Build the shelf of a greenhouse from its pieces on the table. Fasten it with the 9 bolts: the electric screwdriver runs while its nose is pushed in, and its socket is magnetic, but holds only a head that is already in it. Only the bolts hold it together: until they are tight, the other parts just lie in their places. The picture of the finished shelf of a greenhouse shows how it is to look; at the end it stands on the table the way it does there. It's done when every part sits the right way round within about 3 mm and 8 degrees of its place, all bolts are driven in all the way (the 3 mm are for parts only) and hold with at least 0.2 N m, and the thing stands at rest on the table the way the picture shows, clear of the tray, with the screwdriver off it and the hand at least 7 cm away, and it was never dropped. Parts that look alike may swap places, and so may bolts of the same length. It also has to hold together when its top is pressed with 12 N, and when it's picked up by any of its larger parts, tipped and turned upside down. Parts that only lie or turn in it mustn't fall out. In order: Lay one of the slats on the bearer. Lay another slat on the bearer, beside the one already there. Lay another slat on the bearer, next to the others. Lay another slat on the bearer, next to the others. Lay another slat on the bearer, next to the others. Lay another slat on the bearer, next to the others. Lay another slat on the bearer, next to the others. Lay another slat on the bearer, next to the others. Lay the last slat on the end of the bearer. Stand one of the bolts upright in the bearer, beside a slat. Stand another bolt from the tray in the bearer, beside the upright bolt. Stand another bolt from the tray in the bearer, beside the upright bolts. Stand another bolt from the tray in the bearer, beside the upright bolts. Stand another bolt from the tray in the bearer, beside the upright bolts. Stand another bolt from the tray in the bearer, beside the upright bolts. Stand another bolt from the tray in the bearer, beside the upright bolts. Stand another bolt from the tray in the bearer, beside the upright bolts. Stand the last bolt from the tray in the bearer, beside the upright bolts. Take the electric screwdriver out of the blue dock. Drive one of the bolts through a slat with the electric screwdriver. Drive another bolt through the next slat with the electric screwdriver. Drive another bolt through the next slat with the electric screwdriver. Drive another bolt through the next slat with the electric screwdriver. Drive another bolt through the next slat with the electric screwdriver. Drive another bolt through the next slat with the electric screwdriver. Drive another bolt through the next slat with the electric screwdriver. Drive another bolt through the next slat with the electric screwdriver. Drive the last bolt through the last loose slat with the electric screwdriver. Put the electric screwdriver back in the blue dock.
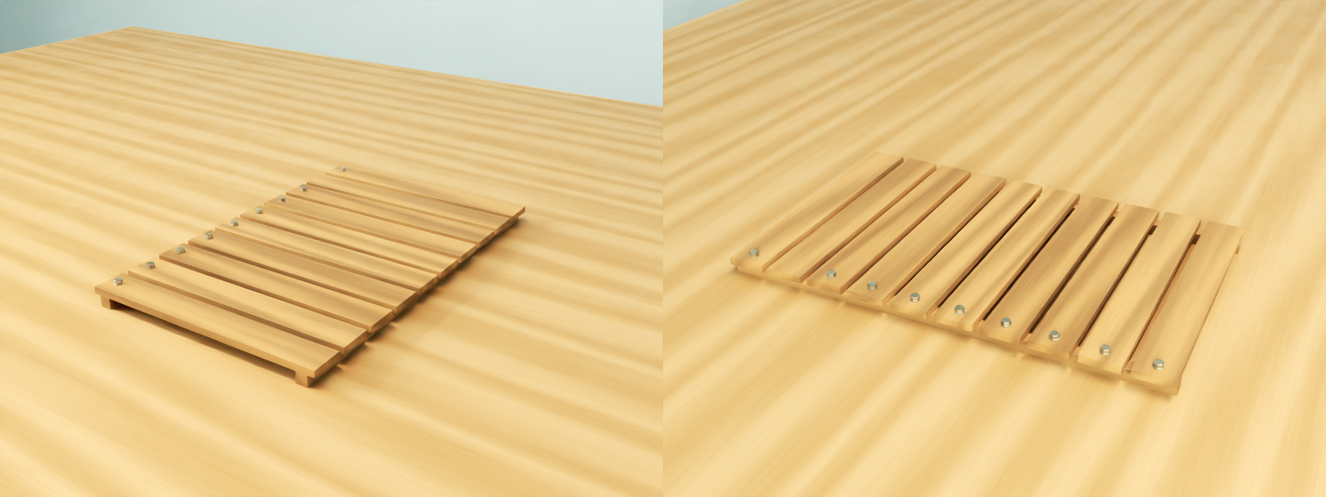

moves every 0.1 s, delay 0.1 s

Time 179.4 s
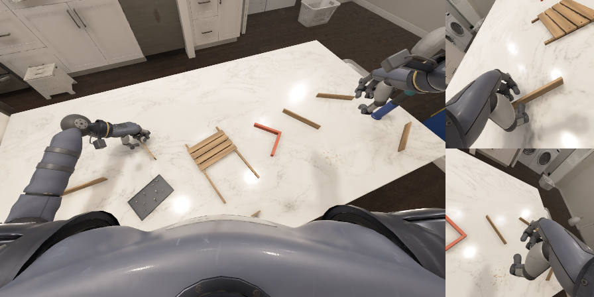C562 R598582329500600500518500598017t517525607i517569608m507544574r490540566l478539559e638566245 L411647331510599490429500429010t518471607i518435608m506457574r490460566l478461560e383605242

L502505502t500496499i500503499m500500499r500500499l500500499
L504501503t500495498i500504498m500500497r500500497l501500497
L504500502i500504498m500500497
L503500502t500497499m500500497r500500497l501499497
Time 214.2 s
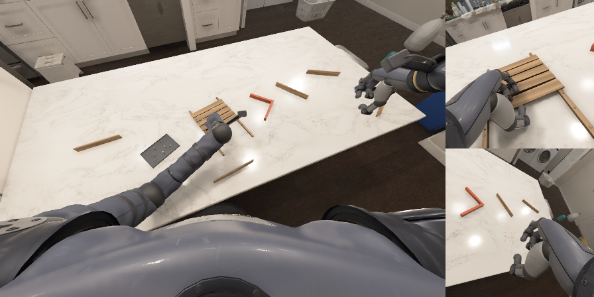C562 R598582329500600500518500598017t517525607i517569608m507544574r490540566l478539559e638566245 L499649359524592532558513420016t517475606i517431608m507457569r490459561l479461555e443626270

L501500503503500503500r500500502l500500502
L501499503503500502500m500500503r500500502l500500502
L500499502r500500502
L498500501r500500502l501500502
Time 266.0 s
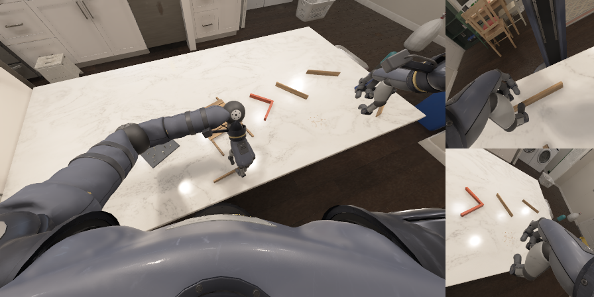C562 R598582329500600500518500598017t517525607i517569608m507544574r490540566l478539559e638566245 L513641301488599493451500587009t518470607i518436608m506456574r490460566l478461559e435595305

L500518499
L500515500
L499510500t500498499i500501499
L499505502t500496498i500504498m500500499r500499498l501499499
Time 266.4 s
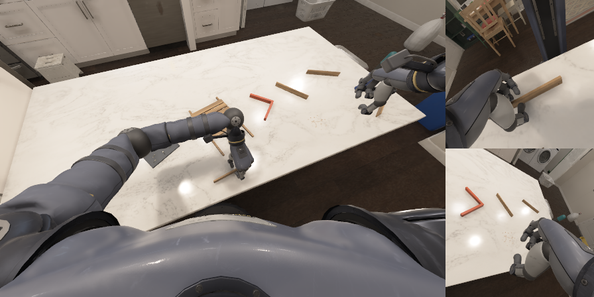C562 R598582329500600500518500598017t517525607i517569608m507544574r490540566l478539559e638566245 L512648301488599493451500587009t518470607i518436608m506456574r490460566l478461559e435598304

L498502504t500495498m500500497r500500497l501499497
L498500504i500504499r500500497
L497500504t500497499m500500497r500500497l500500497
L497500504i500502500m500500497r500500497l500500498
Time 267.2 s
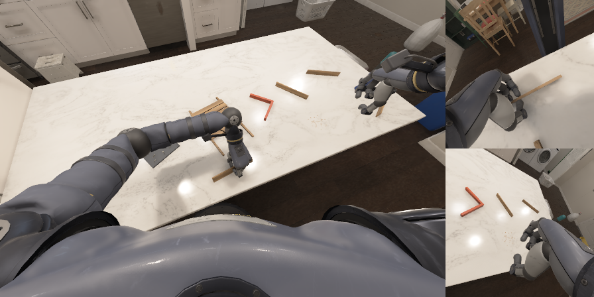C562 R598582329500600500518500598017t517525607i517569608m507544574r490540566l478539559e638566245 L511649303487599492451500587001t518465605i518441606m507456569r490460561l479460555e435598304

L500504502495500508500m500501503r500500503l500501502
L500505502495500509500t499507500i499494500m500499503r500500502l500500502
L500505502495500509500t499506500i499494500
L501505501496500508500t499505499
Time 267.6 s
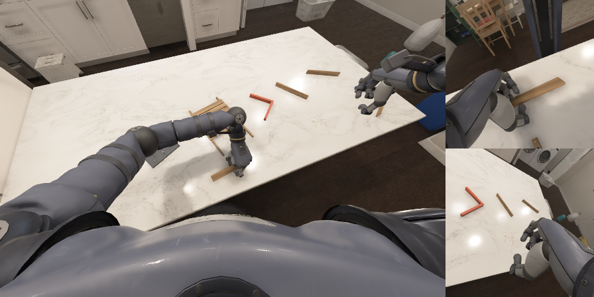C562 R598582329500600500518500598017t517525607i517569608m507544574r490540566l478539559e638566245 L510651304476596486451500587014t517474607i517432607m507457574r490460565l479462558e442597305

L501504501497500506500l500499501
L500502500
hold
hold
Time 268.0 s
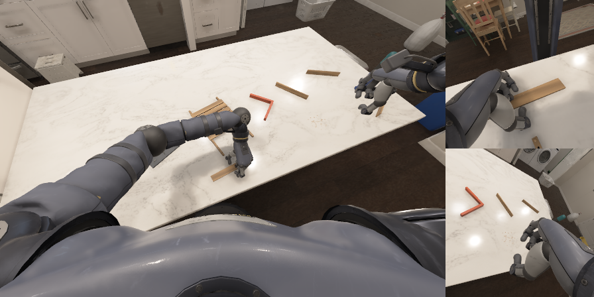C562 R598582329500600500518500598017t517525607i517569608m507544574r490540566l478539559e638566245 L510652304467593481451500587022t517478606i517428607m507456575r490460566l479461560e447597305

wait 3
Li500499501
Lt499497501i500504501
Lt500496501
Lt500491500i501508500
Lt501490500
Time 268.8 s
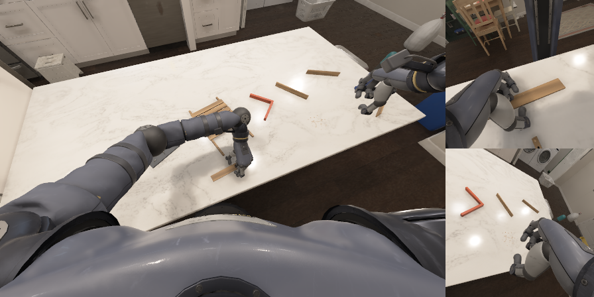C562 R598582329500600500518500598017t517525607i517569608m507544574r490540566l478539559e638566245 L510652304467593481451500587019t517477607i517431608m507456575r490460566l479461560e447597305

Lt500492500i501505500
Lt499501500i500501499
Lt499503499i500504498m500500498r500500499l500500499
Lt499500498i501506497m500500497r500500497l500500497
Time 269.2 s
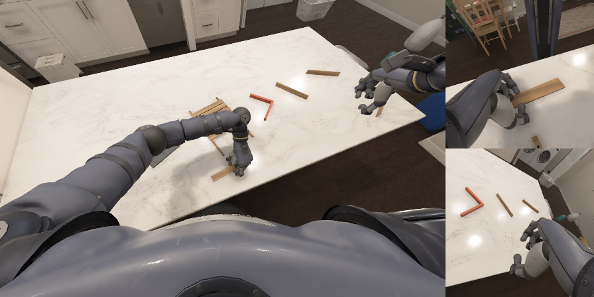C562 R598582329500600500518500598017t517525607i517569608m507544574r490540566l478539559e638566245 L510652304467593482451500587011t518472607i518434608m507456575r490460566l479461560e447597305

Li501505498m500500497l501500497
Lt500495499i501505499m500500497r500500497
Lt500496499i501506499m500500497r500500497l501499498
Lm500500497l500500498
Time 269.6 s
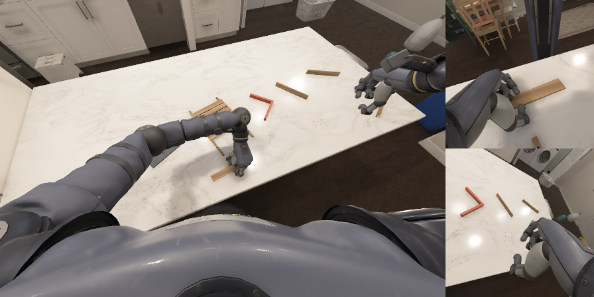C562 R598582329500600500518500598017t517525607i517569608m507544574r490540566l478539559e638566245 L510652304467593482451500587012t518473606i518436608m507456571r491460562l479461557e447597305

L500500500i501506498m500500497r499500497l500500498
L500499499m500500497l500500498
L499492499m500500497r500499497l500499498
L499484499m500500497l500499498
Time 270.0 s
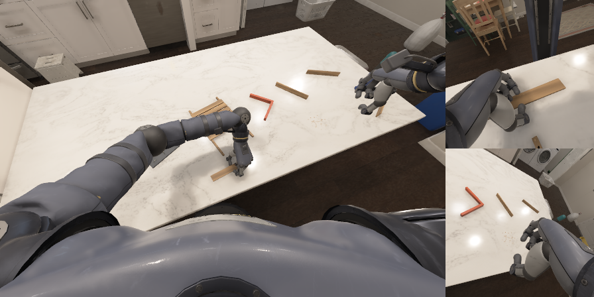C562 R598582329500600500518500598017t517525607i517569608m507544574r490540566l478539559e638566245 L510652304467593481451500587012t518472607i518436608m507456567r490460559l479460554e446596305

L500474500m500500497r500499498l500499498e496489508
L501468500m500499498r500499498
L501472500m500499498l500499499
L500482500r499499499
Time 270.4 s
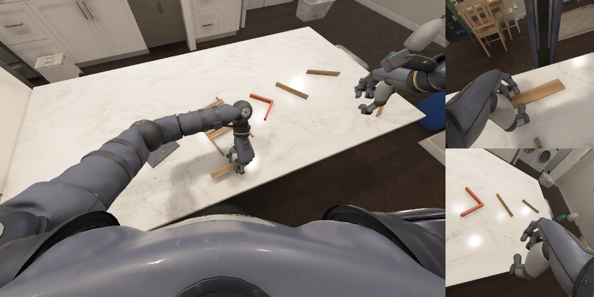C562 R598582329500600500518500598017t517525607i517569608m507544574r490540566l478539559e638566245 L511640304468593482451500587012t518472607i518436608m507455563r490458557l478459552e445592308

L499491500r499499499
hold
L500499500
hold
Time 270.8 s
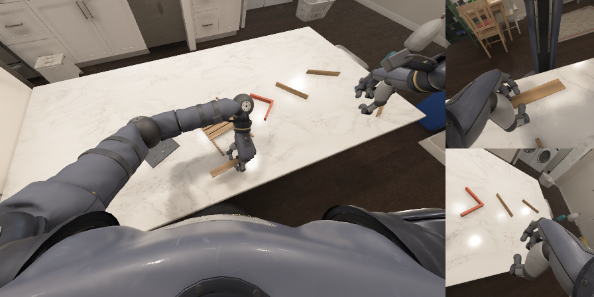C562 R598582329500600500518500598017t517525607i517569608m507544574r490540566l478539559e638566245 L511637304468593481451500587012t518472607i518436608m507455562r490457556l478458551e444591309

Lr500499500
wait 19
L500499501500498500500
L500497503500495500500
L499496507500487500500
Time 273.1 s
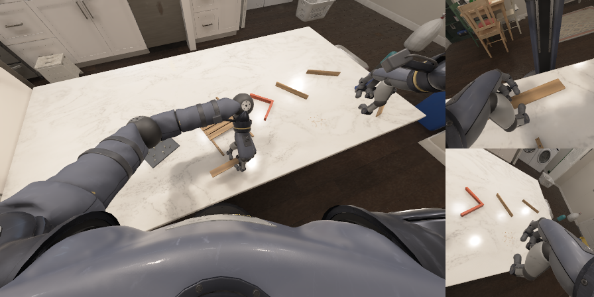C562 R598582329500600500518500598017t517525607i517569608m507544574r490540566l478539559e638566245 L511636305468593480448500585012t518472607i518436608m507455562r490457556l478458551e444591309

L498495511500479500500
L496497516499469499500
L496498520499461499500e462505492
L496499522500456499500t500496498
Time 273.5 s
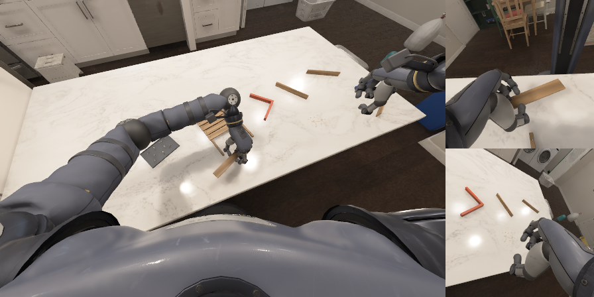C562 R598582329500600500518500598017t517525607i517569608m507544574r490540566l478539559e638566245 L510635309477593470422501563012t518472607i518436608m507455562r490457556l478458551e436592307

L496499522500453499500
L496500521500453498500
L496500521500454498500
L496500520500455499500
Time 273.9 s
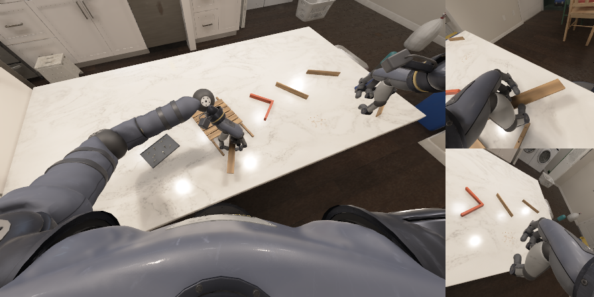C562 R598582329500600500518500598017t517525607i517569608m507544574r490540566l478539559e638566245 L510635318502593463400502500012t518472607i518436608m507455562r490457556l478458551e418596301

L496501519501455499500
L497501518501455499500
L497501517501455499500
L498500517502456499500
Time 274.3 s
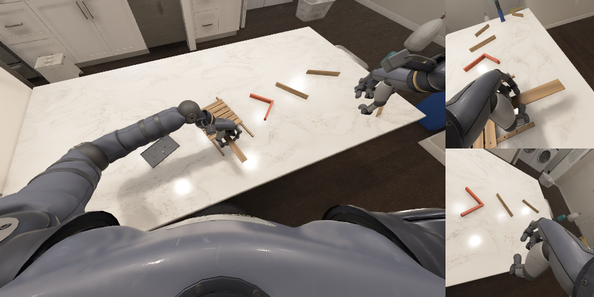C562 R598582329500600500518500598017t517525607i517569608m507544574r490540566l478539559e638566245 L509635328528593475426503432012t518472607i518436608m507455562r490457556l478458551e405600290

L498500517502456499500
L499500517502455500500
L498501517502454500500
L499500518502454500500
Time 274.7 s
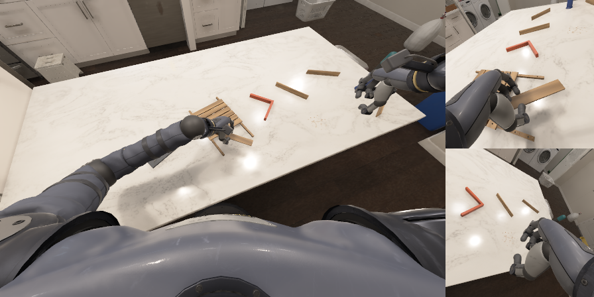C562 R598582329500600500518500598017t517525607i517569608m507544574r490540566l478539559e638566245 L508635335538593495474506404012t518472607i518436608m507455562r490457556l478458551e409609283

L499500518501455501500
L500502517501457501500e553518497
L501506515501460502500
L502511510501470502500
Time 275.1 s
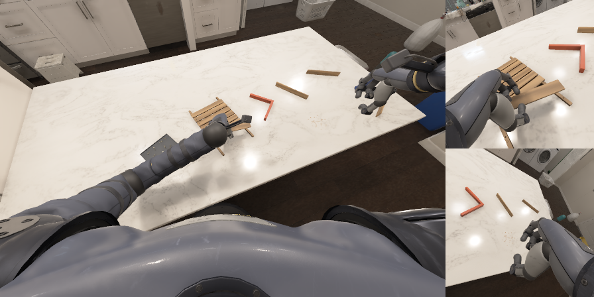C562 R598582329501600500518500598017t517525607i517569608m507544574r490540566l478539559e638566245 L507635344533592520536507407012t518472607i518436608m507455562r490457556l478458551e428619279

L502515506501481501500
L501516503500490501500
L500514501
L500511500t501497498e499500499
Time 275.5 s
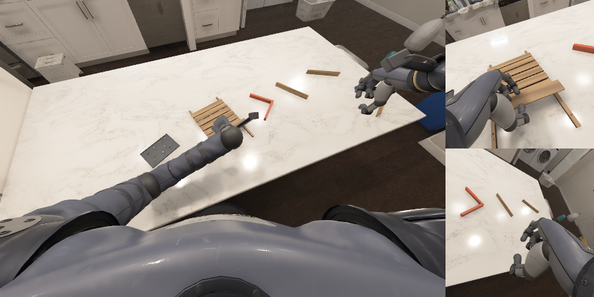C562 R598582329501600500518500598017t517525607i517569608m507544574r490540566l478539559e638566245 L508642347526593528558508419012t518472607i518436608m507455562r490457556l478458551e441622277

L500507500
L500503500
hold
hold
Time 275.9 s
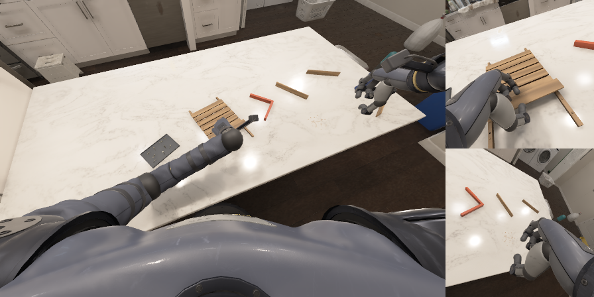C562 R598582329500600500518500598017t517525607i517569608m507544574r490540566l478539559e638566245 L508644347526593528558508419012t519472607i518436608m507455562r490457556l478458551e440622277

Lt499497498
hold
hold
hold
hold
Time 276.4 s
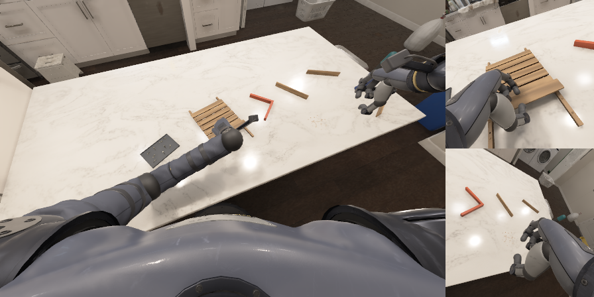C562 R598582329500600500518500598017t517525607i517569608m507544574r490540566l478539559e638566245 L508644347526593527558508419012t519472607i518436608m507455562r490457556l478458551e440622277

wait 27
Lt499497497
hold
hold
Lt499497498
hold
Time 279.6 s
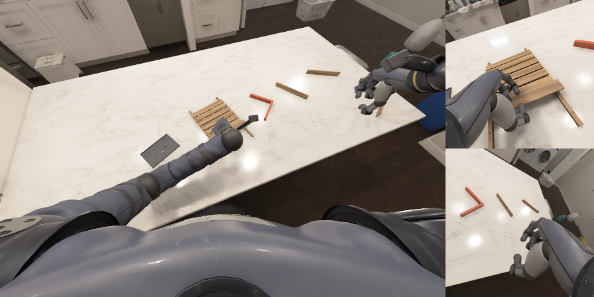C562 R598582329500600500518500598017t517525607i517569608m507544574r490540566l478539559e638566245 L508644347526593527558508419012t519472606i518436608m507455562r490457556l478458551e440622277

hold
hold
L500502500
L499506501500501500500t499497498
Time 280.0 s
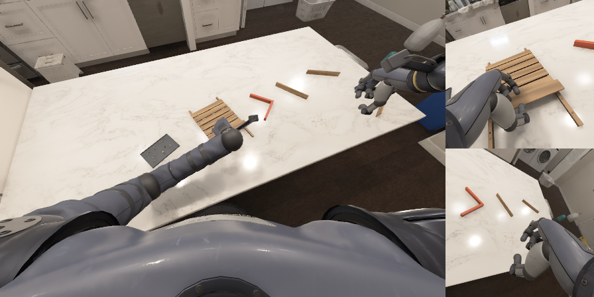C562 R598582329500600500518500598017t517525607i517569608m507544574r490540566l478539559e638566245 L508644347526593527558508419012t519472607i518436608m507455562r490457556l478458551e440622277

L499508501
L498508500500501500500
L499506500
L500505500
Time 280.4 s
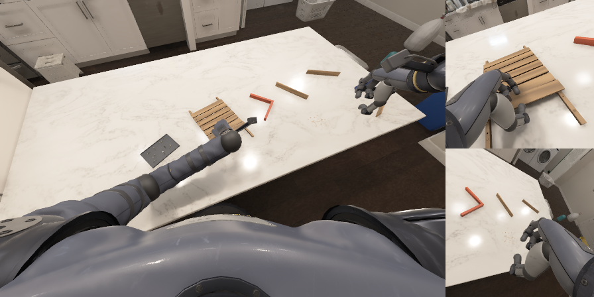C562 R598582329500600500518500598017t517525607i517569608m507544574r490540566l478539559e638566245 L507647347526593527557508418012t518472607i518436608m507455562r490457556l478458551e439623276

L500504500
hold
hold
hold
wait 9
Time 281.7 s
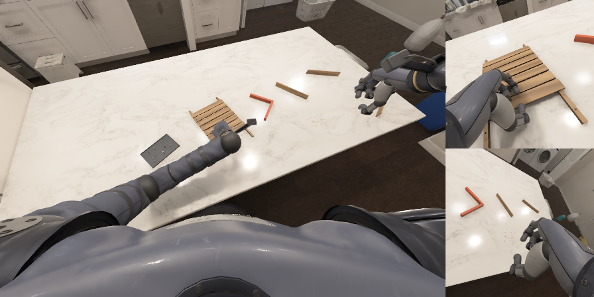C562 R598582329500600500518500598017t517525607i517569608m507544574r490540566l478539559e638566245 L507649347526593527557508418012t518472607i518436608m507455562r490457556l478458551e439623276

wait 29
L500500499502500502500
L501499498505500503500t500498498
Lt500499499i500502499
Lt500501500i500499500
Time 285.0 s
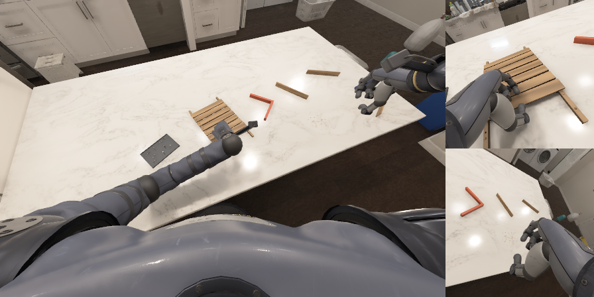C562 R598582329500600500518500598017t517525607i517569608m507544574r490540566l478539559e638566245 L507648347524592531557513419012t518472607i518436608m507455562r490457556l478458551e439623275

Lt500502500i500498500
Lt500504501i500496500
Lt499503500i499495500m500501503r500502502l500501502
Lm500502507r500502504l501502503
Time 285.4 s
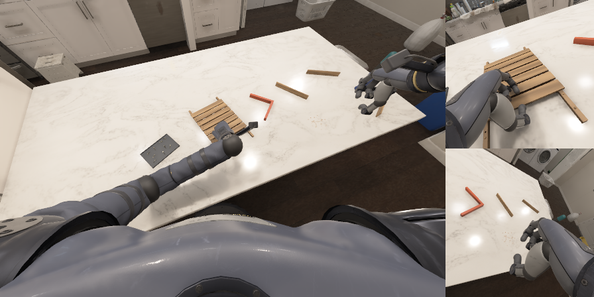C562 R598582329500600500518500598017t517525607i517569608m507544574r490540566l478539559e638566245 L507648347524592531557513419017t518475607i518432608m507455563r490457557l478458552e439623275

Li499499499m500502508r500502507l501502505
Lm500501507l500501504
L501501501502501502500m500499505
L501501503504501503500r500500502l500500502
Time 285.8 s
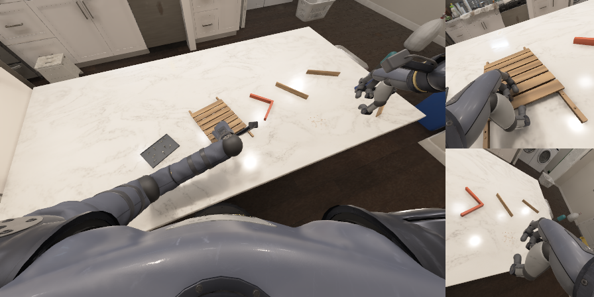C562 R598582329500600500518500598017t517525607i517569608m507544574r490540566l478539559e638566245 L507648347524592531557513419017t517476607i517431608m507457572r490459563l478460556e439623275

L501500503503500502500r500500502
L500500503r500500502l500500502
L499500502
Ll501500501
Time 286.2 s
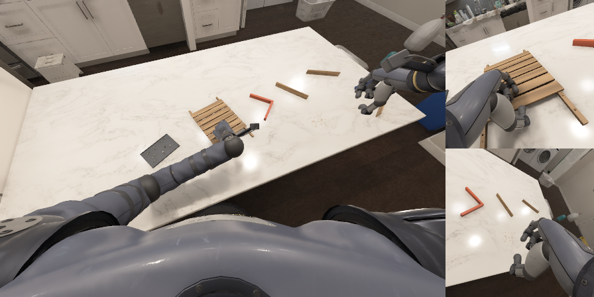C562 R598582329500600500518500598017t517525607i517569608m507544574r490540566l478539559e638566245 L508649348521591534556518419017t517476607i517431607m507456574r490459565l478460559e440623276

hold
L498500501t499500500
hold
L499499500
L500498499
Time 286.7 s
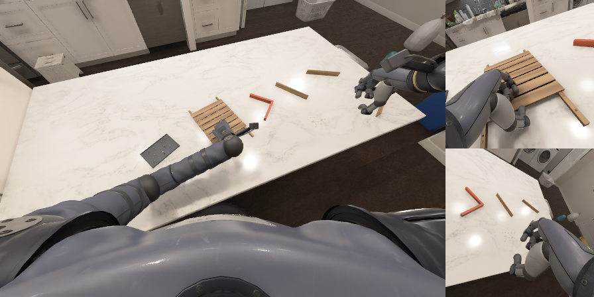C562 R598582329500600500518500598017t517525607i517569608m507544574r490540566l478539559e638566245 L507649348521591534556517419018t517476607i517431607m507456574r490459566l479460559e439623276

L501497498
L500493497498500499500t500499499
L499490497497500498500e497498504
L498492499497500498500
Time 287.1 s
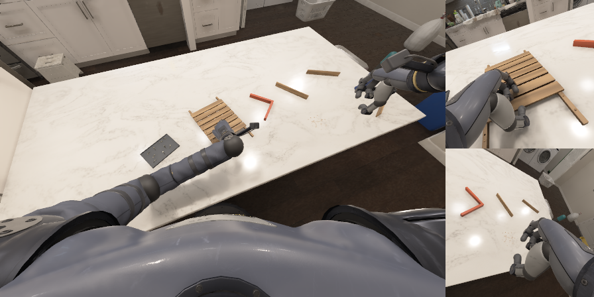C562 R598582329500600500518500598017t517525607i517569608m507544574r490540566l478539559e638566245 L507647348522592533556516419018t517476607i517431607m507456574r490459566l479460559e439623276

hold
hold
hold
hold
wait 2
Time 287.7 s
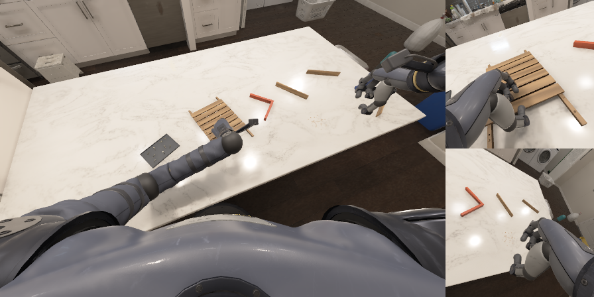C562 R598582329500600500518500598017t517525607i517569608m507544574r490540566l478539559e638566245 L507645347523592531556513418017t517475606i517431607m507456574r490459566l479460559e439622277

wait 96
L500496500
L499491499
L499484500
L500480500
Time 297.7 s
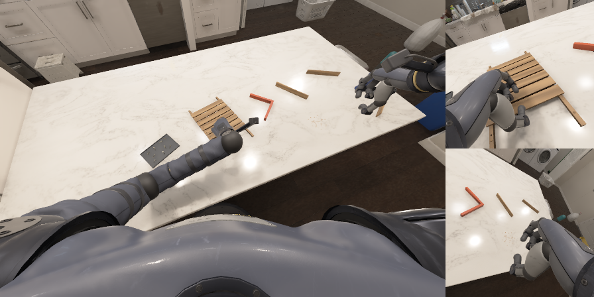C562 R598582329500600500518500598017t517525607i517569608m507544574r490540566l478539559e638566245 L507643347523592531556513418017t517475606i517431607m507456574r490459566l479460559e439622277

L501481501
L500485500
L500491500
hold
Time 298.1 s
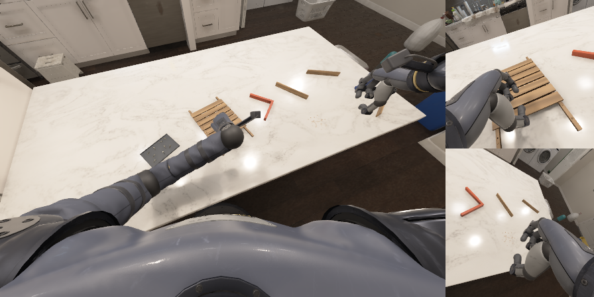C562 R598582329500600500518500598017t517525607i517569608m507544574r490540566l478539559e638566245 L507635347523592531556513418017t517475606i517431607m507456574r490459566l479460559e440621279

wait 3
B500500498
R502500497500501500500 L503500500500501500500 B500500491
R507500493500502500500 L508500499500502500500 B500500481
R513500488500503500500 L515500498500503500500 B500500471
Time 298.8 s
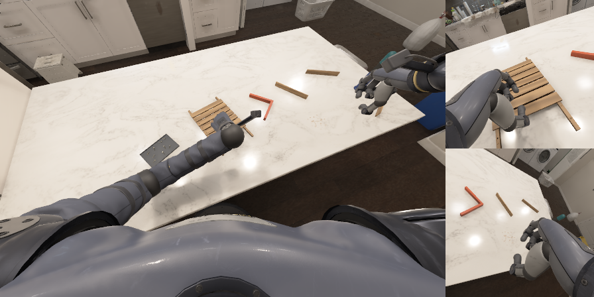C562 R599582329501600500518500598017t517525607i517569608m507544574r490540566l478539559e638567245 L507635347524592531556513418017t517475606i517431607m507456574r490459566l479460559e441621279

R516500485500504500500 L519500498500504500500e509497505 B500500462
R516500484500504500500 L520499498500504500500 B500500453
R515500484500504500500 L518499498500504500500 B500500444
R514500485500504500500 L517500498500504500500 B500500437
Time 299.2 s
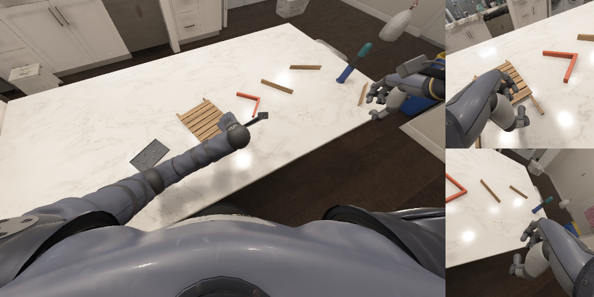C562 R605582322500600501524499597017t517525607i517569608m507544574r490540566l478539559e634580238 L515635346525592529551513415017t517475606i517431607m507456574r490459566l479460559e447620282

R513500486499504499500 L516499498501504500500 B500500431
R511500487499504499500 L514500498501503500500 B500500426
R508500489500503500500e497506492 L511500497500503500500 B500500422
R506500491500502500500 L509500497 B500500419
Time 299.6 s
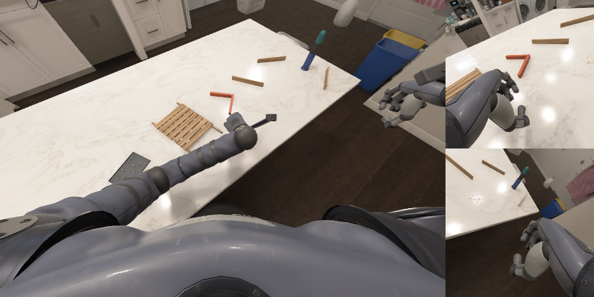C562 R610582317501600500529500596017t517525607i517569608m507544574r490540566l478539559e632584239 L521635346526592529547514413017t517475606i517431607m507456574r490459566l479460559e448619281

R505499493 L507499498500502500500 B500500418
R504499495500501500500 L505499499 B500500417
B500500418
B500500419
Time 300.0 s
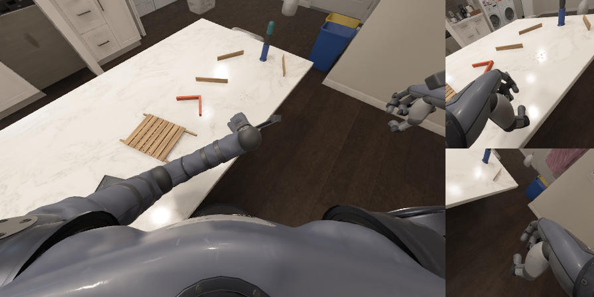C562 R613582314500600500531500595017t517525607i517569608m507544574r490540566l478539559e631587232 L525635345527592528544514411017t517475606i517431607m507456574r490459566l479460559e452619283

R498500501 L498500500 B500500423
R496500504500499499500 L496500501 B500500427
R494499507 L492500501500499500500 B500500433
R492499509500498500500 L490500502500497500500 B500500439
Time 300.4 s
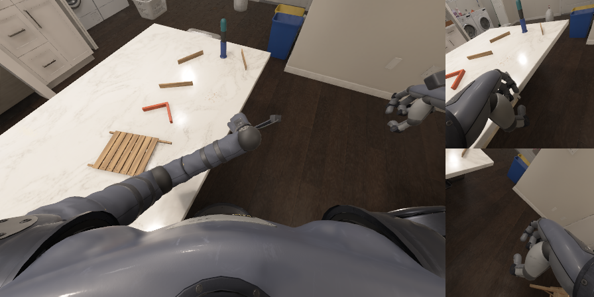C562 R612582315501600500531499595017t517525607i517569608m507544574r490540566l478539559e632585234 L524635346527592528544514411017t517475606i517431607m507456574r490459566l479460559e451619283

R490499510500497500500 L488500502500497500500e492499500 B500500447
R489500511500497500500 L486500502500497500500 B500500455
R488500513500496500500 L483500502500496500500 B500500464
R486500515500496500500 L482501502500496499500 B500500474
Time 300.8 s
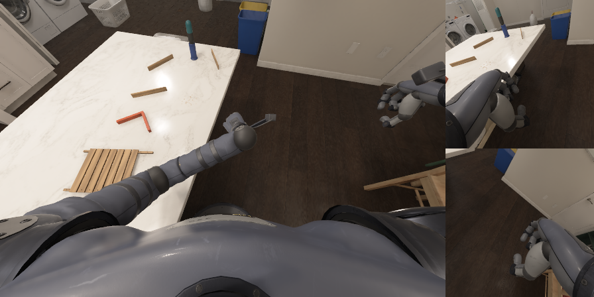C562 R608583320501600500527500596017t517525607i517569608m507544574r490540566l478539559e634580238 L518635346526592529548514414017t517475606i517431607m507456574r490459566l479460559e447620282

R484499516500496500500 L481500502500496500500 B500500484
R483500516500496500500 L480500502500496500500
R484500515500496500500 L481500502500496500500 B505500499
R487500512501496500500 L485500501500496500500e491500500 B515500500
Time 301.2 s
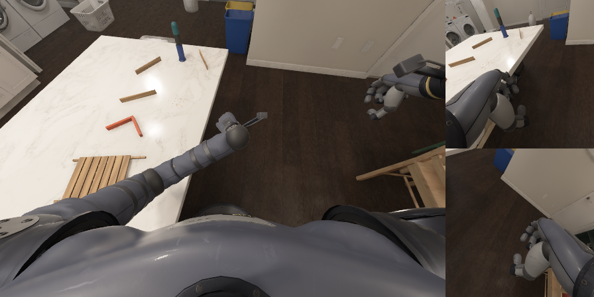C562 R602583326501600500522500598017t517525607i517569608m507544574r490540566l478539559e636572243 L511635347524592530553514416017t517475606i517431607m507456574r490459566l479460559e442621280

R492500509 L491501502 B526500499
R497502507500499501500 B536500499
B544500499
L500500501 B552500499
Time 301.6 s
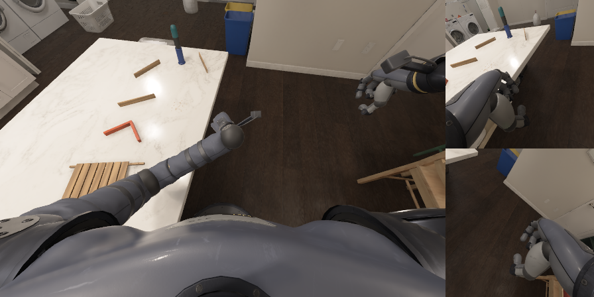C562 R598582329501600501518499598017t517525607i517569608m507544574r490540566l478539559e638566245 L507635347523592532556514418017t517475606i517431607m507456574r490459566l479460559e440621280

B559500498
R500500501 L500500501 B564500498
B568500498
B569500498
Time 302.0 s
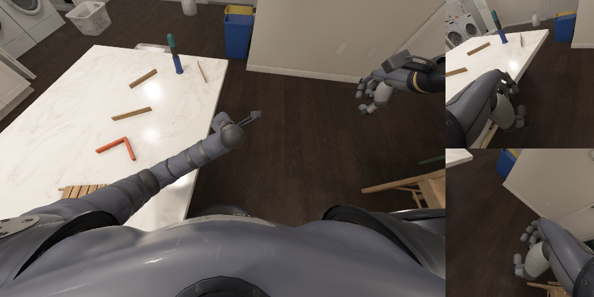C562 R598582329500600501518499598017t517525607i517569608m507544574r490540566l478539559e638567249 L507635347523592531556514418017t517475606i517431607m507456574r490459566l479460559e440621284

R500500499 L501500500 B569500498
B567500498
B564500498
B559500498
